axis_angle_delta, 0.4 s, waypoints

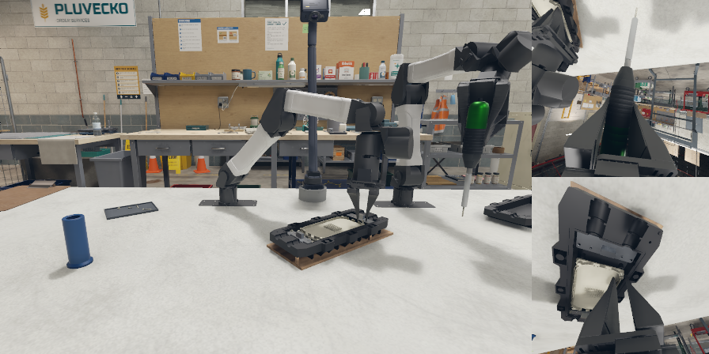R 332 80 57, 24 -9 -97, 36 93 0, 17. L 405 275 254, 60 -56 -57, 68 73 0, 35. Camera 1019 -143 312, -97 -3 -22, -3 100 0

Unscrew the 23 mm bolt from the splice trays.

right position: 0.3 0.2 -0.3; rotation: 0.00 -0.03 -1.00 14.5
left position: 0.0 0.0 0.0; rotation: -0.32 0.71 -0.63 0.1; gripper: 2.5
